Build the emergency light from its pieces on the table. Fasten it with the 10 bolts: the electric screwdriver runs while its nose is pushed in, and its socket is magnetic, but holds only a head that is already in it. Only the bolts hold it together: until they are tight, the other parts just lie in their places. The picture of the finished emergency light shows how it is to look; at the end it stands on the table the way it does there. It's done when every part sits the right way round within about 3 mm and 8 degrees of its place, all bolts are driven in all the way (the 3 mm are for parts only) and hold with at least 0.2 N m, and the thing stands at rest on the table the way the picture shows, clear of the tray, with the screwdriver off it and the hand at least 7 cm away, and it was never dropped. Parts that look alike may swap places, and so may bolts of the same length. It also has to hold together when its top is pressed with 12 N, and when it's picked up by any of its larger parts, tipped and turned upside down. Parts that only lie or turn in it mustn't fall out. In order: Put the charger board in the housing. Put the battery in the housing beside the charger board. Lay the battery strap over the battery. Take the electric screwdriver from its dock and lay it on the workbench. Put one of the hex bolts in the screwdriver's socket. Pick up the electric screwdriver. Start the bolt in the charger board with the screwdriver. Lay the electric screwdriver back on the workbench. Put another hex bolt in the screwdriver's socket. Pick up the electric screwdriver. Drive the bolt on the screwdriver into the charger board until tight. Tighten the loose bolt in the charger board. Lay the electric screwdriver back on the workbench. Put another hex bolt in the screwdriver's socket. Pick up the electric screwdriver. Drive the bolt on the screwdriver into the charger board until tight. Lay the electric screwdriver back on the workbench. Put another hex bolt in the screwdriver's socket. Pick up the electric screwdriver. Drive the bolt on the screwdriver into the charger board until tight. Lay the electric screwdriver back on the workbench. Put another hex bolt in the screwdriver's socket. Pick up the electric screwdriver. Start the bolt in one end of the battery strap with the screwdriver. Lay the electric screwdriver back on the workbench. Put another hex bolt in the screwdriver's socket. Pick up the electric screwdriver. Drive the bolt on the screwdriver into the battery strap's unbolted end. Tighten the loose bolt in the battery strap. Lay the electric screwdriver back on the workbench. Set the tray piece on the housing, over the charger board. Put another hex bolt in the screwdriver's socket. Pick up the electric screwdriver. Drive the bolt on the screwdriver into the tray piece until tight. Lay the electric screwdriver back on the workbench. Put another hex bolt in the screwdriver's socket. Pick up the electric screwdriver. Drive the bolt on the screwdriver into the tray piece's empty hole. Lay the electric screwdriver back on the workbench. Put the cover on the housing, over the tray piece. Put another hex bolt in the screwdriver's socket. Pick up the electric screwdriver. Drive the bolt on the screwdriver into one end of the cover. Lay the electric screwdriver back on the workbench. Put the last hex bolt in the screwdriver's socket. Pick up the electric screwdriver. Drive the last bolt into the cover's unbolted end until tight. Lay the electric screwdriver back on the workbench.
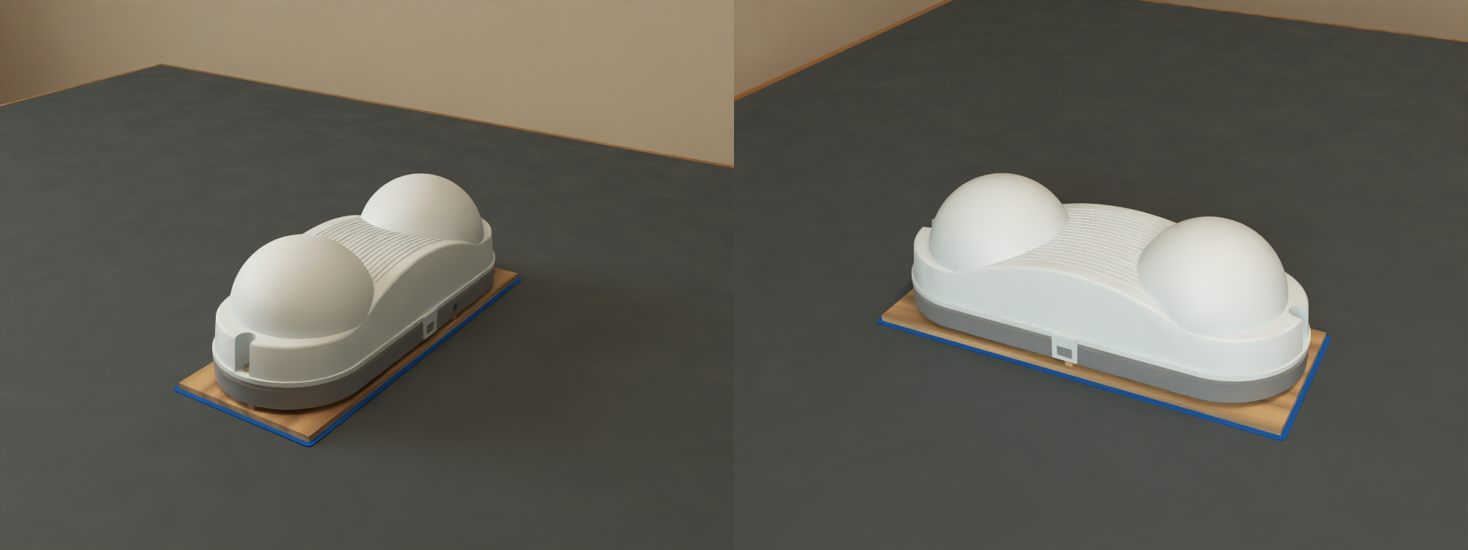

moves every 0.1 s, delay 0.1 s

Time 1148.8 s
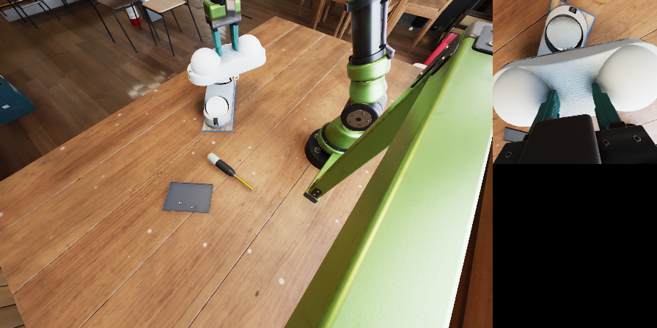C562 R482580403502600500584499555051e542512356

R486505497500476501500
R486507497500476500500
R487509496500477500500
R487511496500477500500
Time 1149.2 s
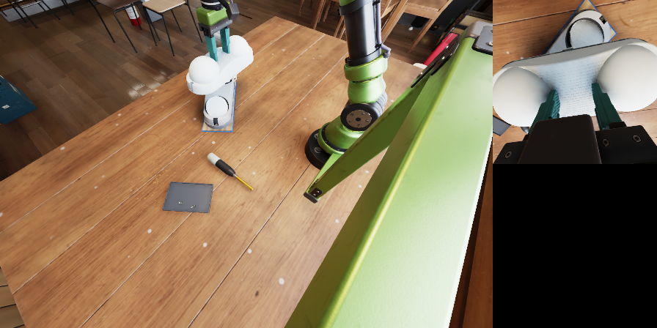C562 R476583402501600501558499581051e539514358

R487512496499477500500
R487513496499477500500
R489515496500479500500
R490515496500482500500
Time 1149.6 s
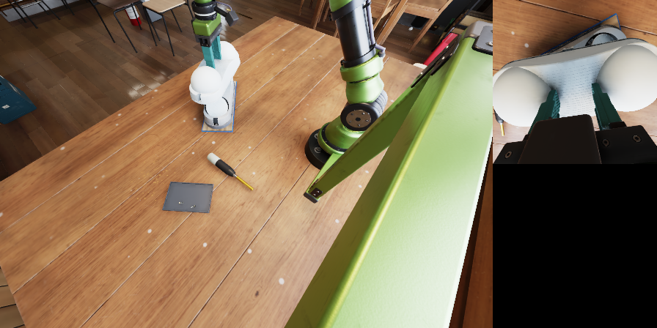C562 R470588400501600500525500597051e536517361

R492512497500486500500
R495509498500491500500
R497505499500496501500
hold
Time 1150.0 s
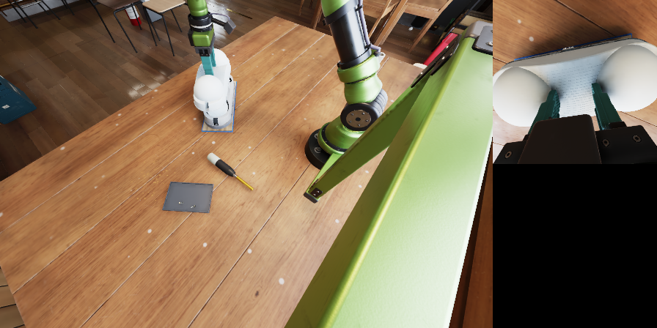C562 R467594399501600500503500600051e533520362

R500499500500500500500
hold
hold
hold
hold
